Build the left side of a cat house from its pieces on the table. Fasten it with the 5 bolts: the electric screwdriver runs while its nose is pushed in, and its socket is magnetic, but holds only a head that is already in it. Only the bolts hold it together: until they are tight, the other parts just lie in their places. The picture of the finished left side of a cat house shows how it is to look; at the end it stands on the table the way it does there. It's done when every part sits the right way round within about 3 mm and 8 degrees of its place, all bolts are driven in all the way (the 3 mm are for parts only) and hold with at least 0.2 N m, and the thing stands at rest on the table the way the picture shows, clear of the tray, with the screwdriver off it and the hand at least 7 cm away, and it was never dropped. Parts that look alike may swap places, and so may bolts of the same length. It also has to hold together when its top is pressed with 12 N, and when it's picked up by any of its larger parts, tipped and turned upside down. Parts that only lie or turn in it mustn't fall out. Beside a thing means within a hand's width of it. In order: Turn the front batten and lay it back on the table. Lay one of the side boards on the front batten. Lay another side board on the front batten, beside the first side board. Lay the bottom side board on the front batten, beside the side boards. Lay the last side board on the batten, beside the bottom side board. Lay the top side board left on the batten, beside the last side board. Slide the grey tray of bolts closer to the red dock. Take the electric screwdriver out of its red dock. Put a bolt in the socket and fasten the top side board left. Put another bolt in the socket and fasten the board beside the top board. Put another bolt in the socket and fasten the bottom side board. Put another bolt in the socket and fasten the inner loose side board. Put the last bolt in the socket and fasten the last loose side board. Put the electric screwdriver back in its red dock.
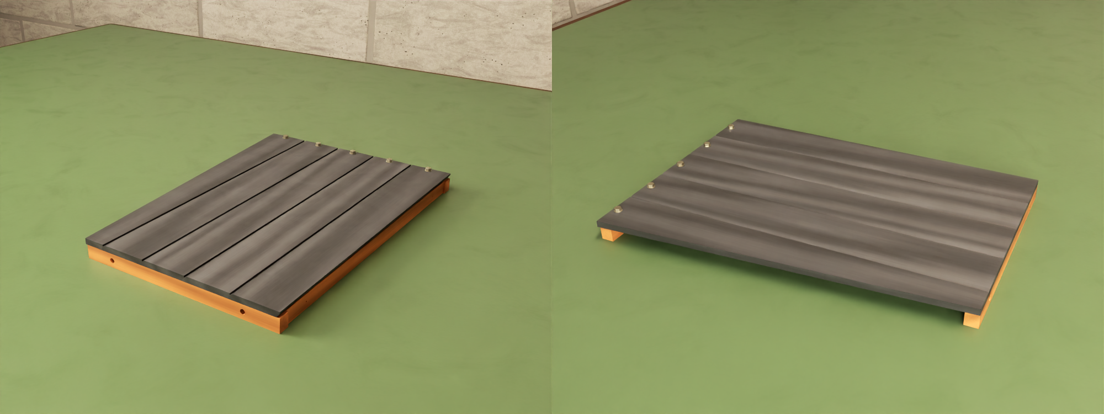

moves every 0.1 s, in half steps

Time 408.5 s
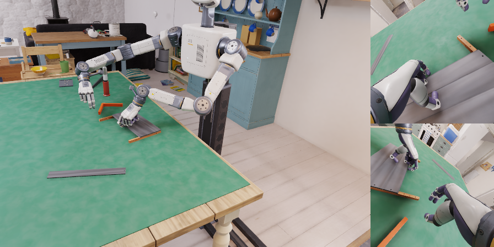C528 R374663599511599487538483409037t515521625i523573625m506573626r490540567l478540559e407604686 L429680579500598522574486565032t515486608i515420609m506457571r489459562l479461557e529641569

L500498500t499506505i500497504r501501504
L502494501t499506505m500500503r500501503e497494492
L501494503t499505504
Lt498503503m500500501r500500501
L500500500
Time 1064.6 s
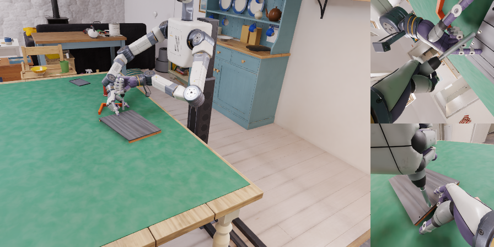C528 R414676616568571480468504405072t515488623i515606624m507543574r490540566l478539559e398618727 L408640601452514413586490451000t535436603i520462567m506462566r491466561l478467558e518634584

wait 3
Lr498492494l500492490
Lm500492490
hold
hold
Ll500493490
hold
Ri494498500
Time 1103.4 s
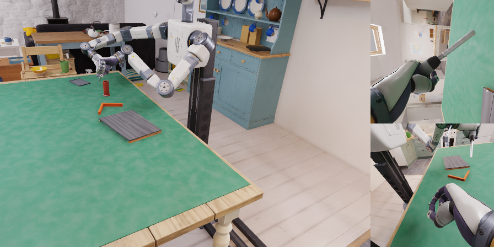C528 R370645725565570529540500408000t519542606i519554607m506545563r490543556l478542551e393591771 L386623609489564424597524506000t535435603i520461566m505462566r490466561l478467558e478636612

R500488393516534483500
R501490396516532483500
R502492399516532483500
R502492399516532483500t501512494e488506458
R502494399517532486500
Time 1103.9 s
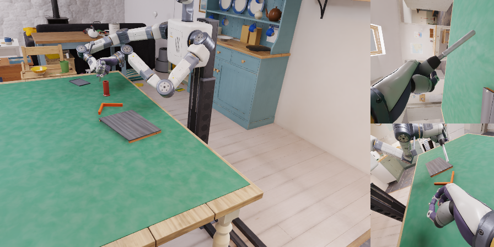C528 R371643700580557519517509402000t519542606i519554607m506545563r490543556l478542551e389593759 L386623609489564424597524506000t535435603i520461566m505462566r490466561l478467558e478636612

R502500399517532486500
R502506399515532485500 Lm500492492
R502514399516532483500
R504518399516532483500e503536451
R504522399516532483500
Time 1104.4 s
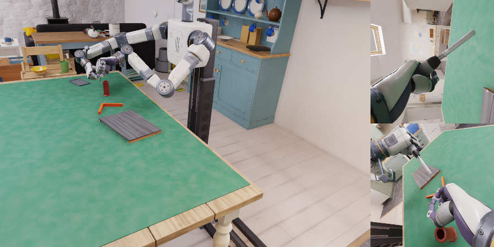C528 R371644671591542501490524404000t519542606i519554607m506545563r490543556l478542551e388598746 L386623609489564424597524506000t535435603i520461566m506462566r490466561l478467558e478636612

R504522399515532485500
R504520399517530486500
R504516410514528487500
R504514425511524489500e508522466
R502510449508518492500
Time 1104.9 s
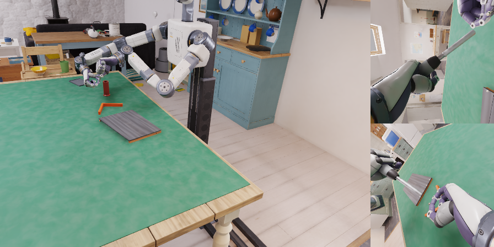C528 R372648648593532484472538412000t519542606i519554607m506545563r490543556l478542551e389604734 L386623609489564424597524506000t535435603i520461566m506462566r490466561l478467558e478636612

R503506468506512496500
hold
R502500496
hold
R500500500 Ll499493490
hold
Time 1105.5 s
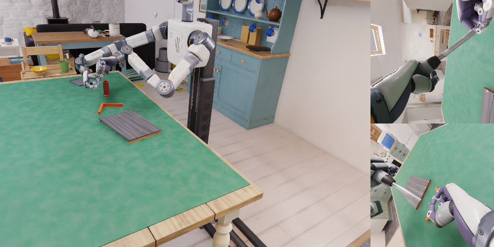C528 R372649645593531481469540414000t519542606i519554607m506545563r490543556l478542551e390605733 L386623609489564424597524506000t535435603i520461566m506462566r490466561l478467558e478636612

hold
Ri504485486
hold
Ll500492491
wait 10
Rt500511494
Ll500492492
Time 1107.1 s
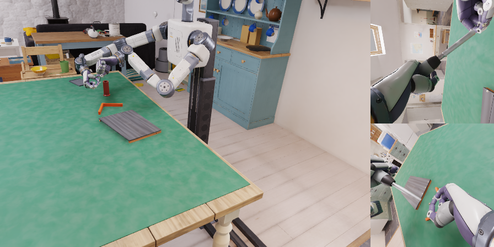C528 R372649645593531481469540414000t519542606i519554607m506545563r490543556l478542551e390605733 L386623609489564424597524506000t535435603i520461566m506462566r490466561l478467557e478636612

hold
hold
hold
Lm499492492
hold
hold
hold
Ll499492491
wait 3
Ri504484486 Lr499491496
hold
hold
Li501493490
hold
hold
Lr499492495
hold
hold
Li501492491l500492492
hold
Rt500511495
R500498500
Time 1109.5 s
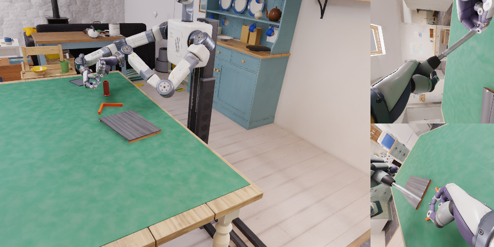C528 R372649645593531481469540414000t519542606i519554607m506545563r490543556l478542551e390605733 L386623609489564424597524506000t535435603i521461566m505462566r491466561l478467558e478636612

R506488496
R511478494 Lm500491492
R512478492i504484485 Li500492491
R509484493
R505490493 Lr498492495
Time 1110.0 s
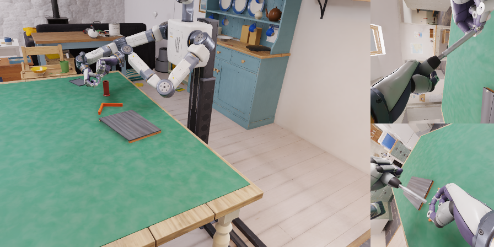C528 R374645644593531481469540414000t519542606i519554607m506545563r490543556l478542551e389603735 L386623609489564424597524506000t535435603i520461566m506462566r491466561l478467558e478636612

R502492494
R502492494
R504492495
R504494495
R504492495 Ll499492491
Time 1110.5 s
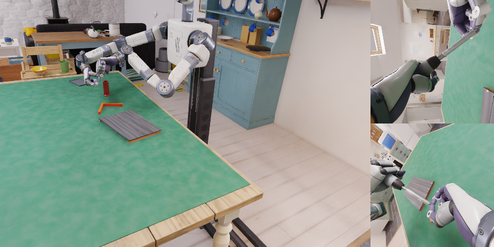C528 R375644643593531481469540414000t519542606i519554607m506545563r490543556l478542551e389603735 L386623609489564424597524506000t535435603i520461566m506462566r490466561l478467558e478636612

R502492494
R502490494
R504488495
R504486495 Lr499492495
R505486493
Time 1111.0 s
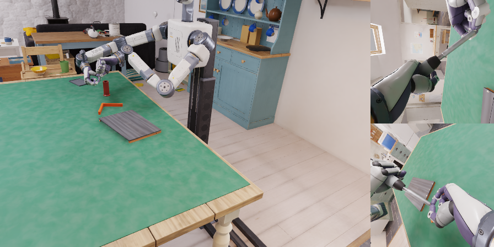C528 R375642642593531480469540414000t517541606i519554607m506545563r490543556l478542551e389602735 L386623609488565425597524506000t535435603i520461566m506462566r490466561l477467558e478636612

R505488493 Li501492491
hold
Rt503516489i503487493
hold
hold
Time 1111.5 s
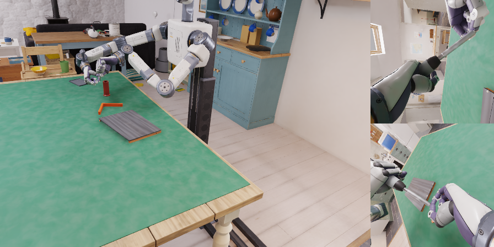C528 R375641642593531480468540414000t517543605i519552606m506545563r490543556l478542551e388602735 L386623609488565425597524506000t535435603i520461566m506462566r490466561l477467558e478636612

R504492495t502512492i502489493
Rt502510494i502491495m500500501r500500501l500500501 Ll500492491
R503498497t501507496i501494497m500500502r500500502l500499502
R503502499t501504498i501497499m500499503r500499503
Rt501503498m500499504r500499503l501499503
R503498497m500499504r500499503l501499503
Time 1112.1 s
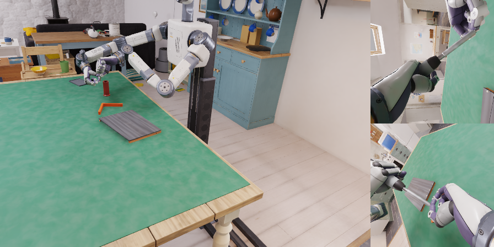C528 R375642642593531480468540414000t517543606i520552607m506544565r490542558l478541553e389602735 L386623609488565425597524506000t535435603i520461566m506462566r490466561l478467558e478636612

Ri500498499m500500504r500499503
Rl500499502
hold
Ri500497499
Rt501505498
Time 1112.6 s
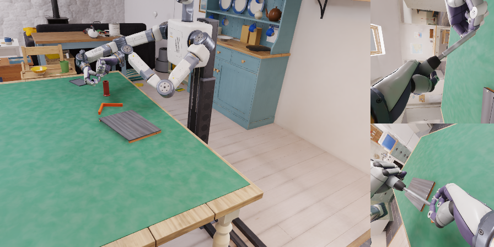C528 R375642642593531480468540414000t517542606i519552607m506544569r490541562l478539556e389602735 L386623609488564424597524506000t535435603i520461566m506462566r490466561l478467558e478636612

Rt501505497i501496498
Rt501506497i501495498m500500499l501501499
Rt501507496r500501499
Ri501494497 Lr499491496
Rt501508496m500500499l500500499
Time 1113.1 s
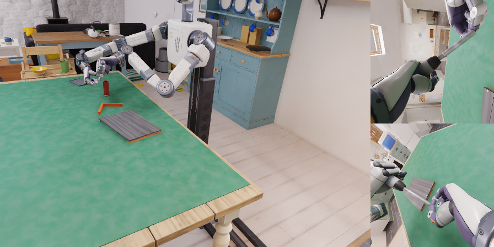C528 R375642642593531480468540414000t517542606i520552607m506544569r490541561l479540555e389602735 L386623609488564424597524506000t535435603i520461566m506462566r490466561l478467558e478636612

Rt501508495i501493496r500500499
Rt502509495m500500499
Rt502510494i501492495m500500499r500500499l500500499
Rm500500499r500500499 Lr499492495
Rm500500499
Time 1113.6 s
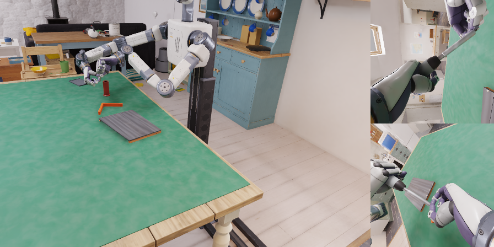C528 R375642642593531480468540414000t518543606i520552607m506544567r490541560l479540554e389602735 L386623609488564424597524506000t535435603i520461566m506462566r491465561l478467558e478636612

Rt502510494i501491495r500501499
Rt502511493i501490494m500500499l500501499
Rr500501499
Rt502512492i502489493m500500499r500500499 Lm499492492
Rt502513492 Li502493491
Ri502488492m500501499r500500499l500500499
Rt503514491m500501499
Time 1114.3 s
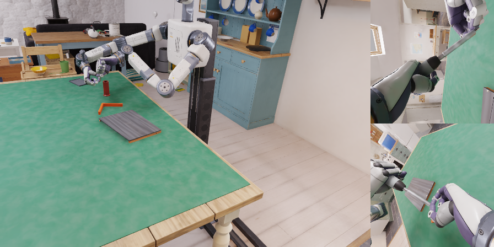C528 R375642642593531480468540414000t517543606i519552607m507544565r490542558l478541553e389602735 L386623609488564424597524506000t535435603i521461566m505462566r491465561l478467558e478636612

Ri503487491m500501498r500501499
Rt503515490r500501499 Li501492491
Ri503486490l500500499
Rt503516489r499500499 Li500492491
Rm500500499l500501499
Rr500500499
hold
hold
hold
hold
Lm500492492
hold
hold
hold
Lr498492495
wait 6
Lr499492495
Ll499493491
hold
hold
R503498497t503514490i503487491m500500501l500499500
Rt502506495i502494496m500499504r500499502l500499501 Ll500492491
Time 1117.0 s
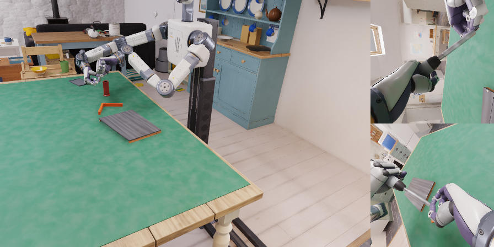C528 R375642642593531480468540414000t517543606i519552607m507545563r490543556l478542551e389602735 L386623609488564424597524506000t535435603i520461566m505462566r490466561l477467557e478636612

Rt501496500i500503500m500497506r500498507l501499504
Rt500491501i499508501m500498509r500498509l501498505
Ri497509502m500499507
Ri498508502m500501505r500499503
R503498497t500498500i498505501r500500502l500500502 Lm500491493
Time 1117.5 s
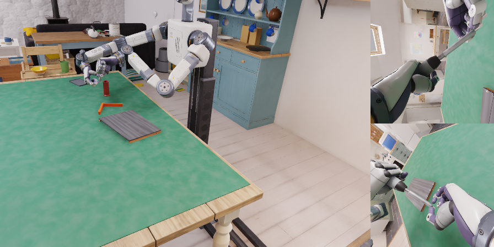C528 R375642642593531481469540414003t517534607i518561608m507543573r490540565l478539556e389602735 L386623609489564424597524506000t535435603i520461566m506462566r490466561l478467557e478636612

Ri499500500
Ri500498500 Lr499491496
Rl500500502
R499502502
R498506504
R497510507l501500501
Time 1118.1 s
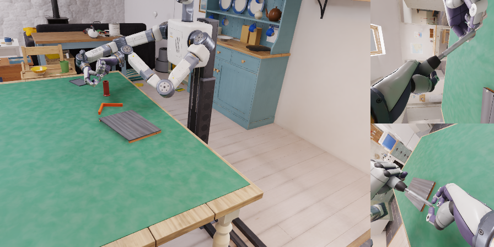C528 R375642642593531481469540414003t518534606i518560608m507543574r490541566l478539559e389603735 L386623609489564424597524506000t535435603i520461566m506461566r491465561l478467557e478636612

R495514511 Lm499492492r499492495
R493516512 Li501493490
R492518514
R493514510
R497508507
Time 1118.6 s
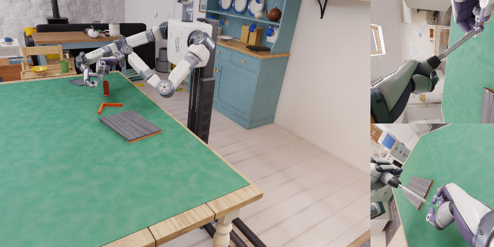C528 R374646645593531481469540414002t518534606i518560608m507543574r490541566l479539560e389604735 L386623609489564424597524506000t535435603i520461566m505462566r491466561l478467557e478636612

hold
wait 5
Lr498492495
hold
Ll500492491
hold
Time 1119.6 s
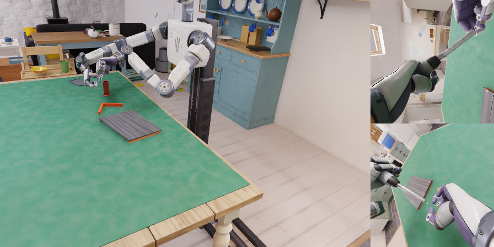C528 R374646645593531481469540414002t518534606i518560608m507543574r490541566l479539560e389604735 L386623609489564424597524506000t535435603i520461566m505462566r490466561l478467557e478636612

hold
Lm500492492
hold
hold
hold
Li500492491
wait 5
Lr499491496
hold
hold
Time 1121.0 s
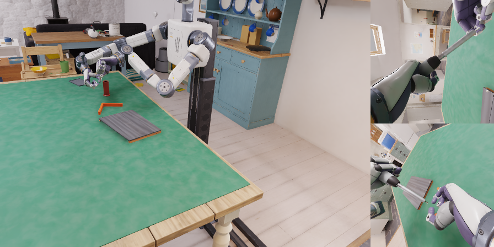C528 R374646645593531481469540414002t518534606i518560608m507543574r490541566l479539560e389604735 L386623609489564424597524506000t535435603i520461566m506462566r491465561l478467557e478636612

hold
Ll499492492
hold
Lr499492495
Li501493490m499492492
hold
hold
hold
hold
hold
Ll500492491
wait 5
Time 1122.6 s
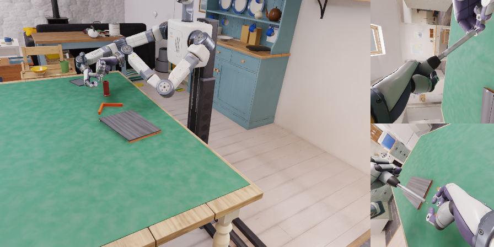C528 R374646645593531481469540414002t518534606i518560608m507543574r490541566l479539560e389604735 L386623609489564424597524506000t535435603i520461566m505462566r491465561l478466558e478636612

hold
hold
Ll499493491
hold
Lr498492495
hold
hold
Lm500491493
Ll500492491
hold
hold
hold
hold
Lm500492492
Lr499492496
hold
Li501492491
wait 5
Lm499492492
hold
hold
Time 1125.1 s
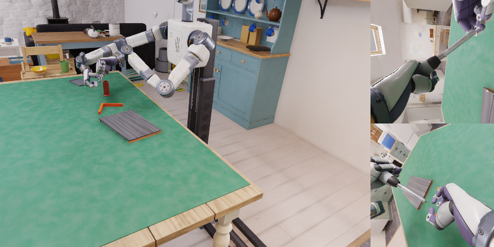C528 R374646645593531481469540414002t518534606i518560608m507543574r490541566l479539560e389604735 L386623609489564424597524506000t535435603i520461566m505462566r490465561l478467557e478636612

hold
hold
hold
Lr499492495
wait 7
Ll500492492
hold
hold
hold
L502500501
R499504502 L506502501498502499500
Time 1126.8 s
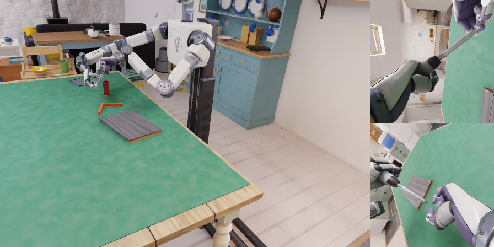C528 R374646645593531481469540414002t518534606i518560608m507543574r490541566l479539560e389604735 L386623609489564424597524506000t535435603i520461566m505462566r491466561l478466558e478636612

R501510503499498502500t499492500i499508499 L513504501494506499500
R510516496498496506500t498482503i497519502 L522508500488510497500l499492491
R523520486495492513500t498481510i497527514 L530514500483512495500i500493490
R538526477492488518500t499476517i498534517 L539518499477514492500
R550530469490486524500t499471513i500525511e503506497 L544520499475518493500
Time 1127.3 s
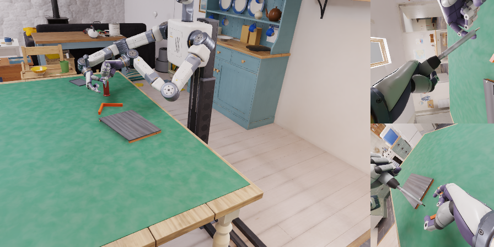C528 R379652642591539485471533410047t516508621i514597625m507543574r490541566l479539560e390606734 L393626609483552416598520493000t535435603i520461566m505462566r491466561l478467557e485638607

R561538465487482529500t500475506 L544520499475518493500
R564542467485480530500t500485500i501505499 L544520499473518493500
R567546470485478530500t500495499i500503499 L544522499473520491500
R567546474485478530500 L546522498473520491500
R570544478483478530500 L546522498473520491500
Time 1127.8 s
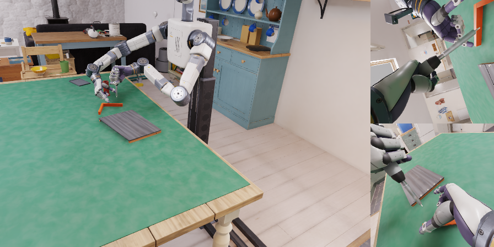C528 R395663635579561495482515403071t515488623i515606624m507543574r490541566l479539560e392610733 L404631609471533410596509472000t535435603i520461566m505462566r491466561l478467557e500640597

R569542482483478525500 L544520499473522491500r499492496
R563534485483480523500e507516499 L544520499473522491500
R553530488487484521500 L545520497475522492500
R538520492492490514500 L540518498477518492500m500492493
R524512495494492508500 L534514497481516494500e541480465
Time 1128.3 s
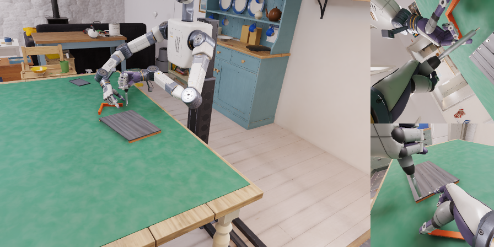C528 R408671632569573498495502400071t515488623i515606624m507543574r490541566l479539560e394615733 L414636608456515411589494455000t535435603i520461566m505462566r491465561l478467557e515637587

R512506498 L523510497486512496500
L514506497493508497500i501493491
hold
hold
hold
hold
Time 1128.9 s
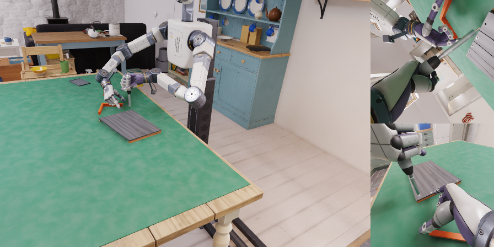C528 R409672632568573498496501400071t515488623i515606624m507543574r490541566l479539560e394615733 L416637608452511413587490451000t535435603i520461566m506461566r491465561l478467557e519635583

hold
Lr498492495
hold
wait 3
Lm500492492
hold
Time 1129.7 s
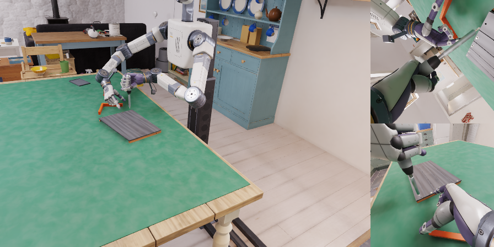C528 R409672632568573498496501400071t515488623i515606624m507543574r490541566l479539560e394615733 L416637608452511413587490451000t535435603i520461566m506461566r490466561l478467557e519635583

hold
hold
hold
hold
hold
Lm499492492r499492495
hold
hold
hold
hold
Ll500492491
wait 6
Lr499491496
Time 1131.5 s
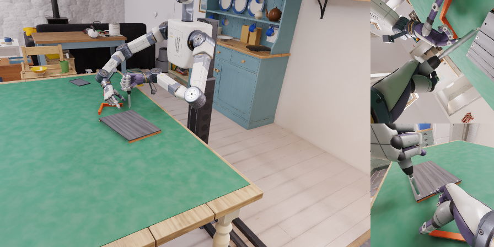C528 R409672632568573498496501400071t515488623i515606624m507543574r490541566l479539560e394615733 L416637608452511413587490451000t535435603i520461566m505462566r490466561l478467557e519635583

hold
Li501492491
hold
Lm500492492
Lr499492495
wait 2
Ll499492492
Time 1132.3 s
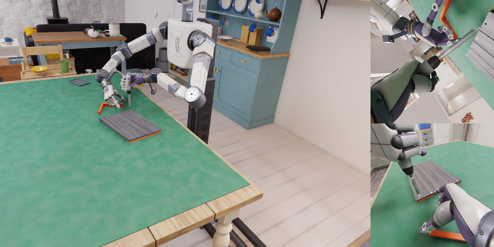C528 R409672632568573498496501400071t515488623i515606624m507543574r490541566l479539560e394615733 L416637608452511413587490451000t535435603i520461566m506462566r491465561l478467557e519635583

hold
hold
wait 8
Ll500492491
hold
Lr498492495
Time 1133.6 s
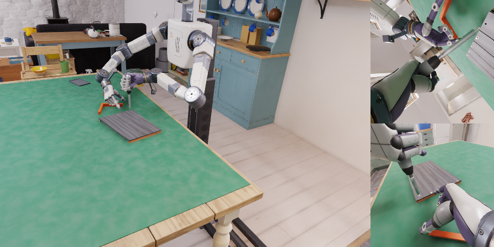C528 R409672632568573498496501400071t515488623i515606624m507543574r490541566l479539560e394615733 L416637608452511413587490451000t535435603i520461566m506462566r491465561l478466558e519635583

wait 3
Li500493490
hold
Lm500492493
L500500500r499492495l499493491
L499506497
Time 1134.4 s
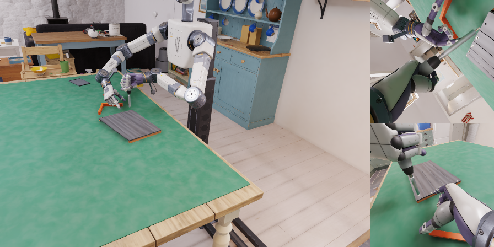C528 R409672632568573498496501400071t515488623i515606624m507543574r490541566l479539560e394615733 L416637608452511413587490451000t535435603i520461566m506461566r490466561l478467557e519635583

L498512495
L498512495
L498508499500500500500
hold
L500502500m499492492
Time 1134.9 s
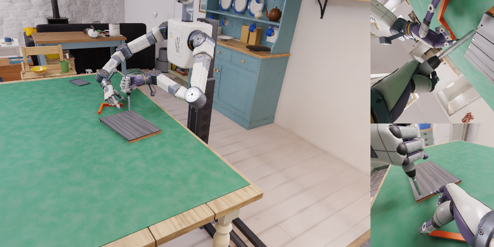C528 R409672632568573498496501400071t515488623i515606624m507543574r490541566l479539560e394615733 L416639607452510413587490451000t535435603i520461566m506461566r490466561l478467557e520635583

hold
Ll500492491
hold
hold
Li501493491
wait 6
Ll500492492
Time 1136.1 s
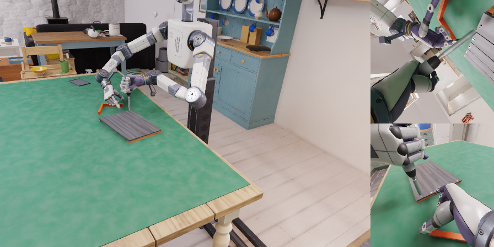C528 R409672632568573498496501400071t515488623i515606624m507543574r490541566l479539560e394615733 L416639607452510413587490451000t535435603i520461566m505462566r490466561l478467557e520635583

hold
hold
Lr499492496
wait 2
Lm500492493
hold
Ll499492491
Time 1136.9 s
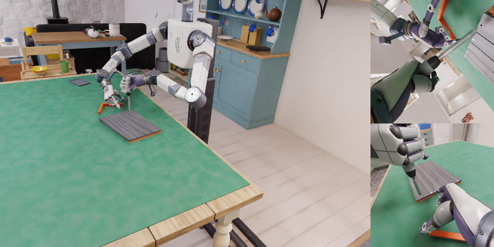C528 R409672632568573498496501400071t515488623i515606624m507543574r490541566l479539560e394615733 L416639607452510413587490451000t535435603i520461566m505461566r491465561l478467557e520635583

hold
Lm500492492
hold
hold
hold
Lr499492495
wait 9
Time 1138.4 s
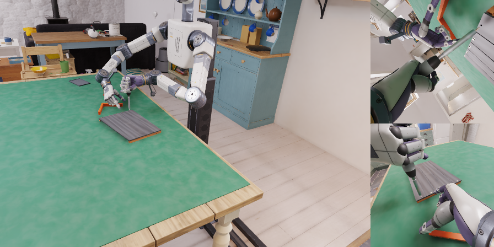C528 R409672632568573498496501400071t515488623i515606624m507543574r490541566l479539560e394615733 L416639607452510413587490451000t535435603i520461566m506461566r491465561l478467557e520635583

Lm499492492
hold
Li501492491
hold
hold
Lr498492495
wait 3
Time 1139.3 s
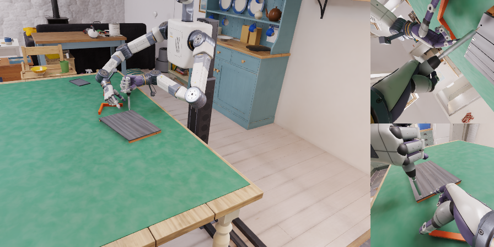C528 R409672632568573498496501400071t515488623i515606624m507543574r490541566l479539560e394615733 L416639607452510413587490451000t535435603i520461566m505461566r490466561l478467557e520635583

Lm500492492
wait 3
L501500503
Lr499492495
L501502503
L501504503l500492491
hold
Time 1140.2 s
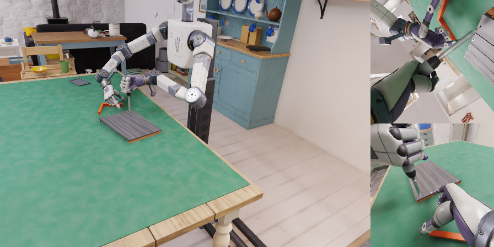C528 R409672632568573498496501400071t515488623i515606624m507543574r490541566l479539560e394615733 L416640607452510413587490451000t535435603i520461566m505461566r490466561l478467557e520635583

L502504501
hold
L500504500
L500502500
L500502500
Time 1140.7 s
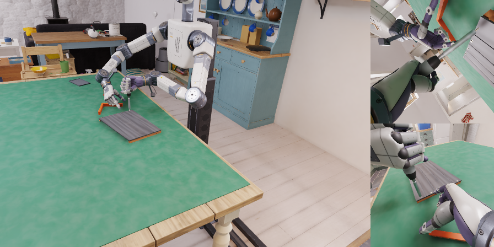C528 R409672632568573498496501400071t515488623i515606624m507543574r490541566l479539560e394615733 L416641607452510413587490451000t535435603i520461566m505462566r490466561l478467557e520636584

hold
hold
hold
Lr499492496
hold
Ll499492492
Li500493490
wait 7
Lr499492495
L502500501501500498500
hold
L500502500l500492491
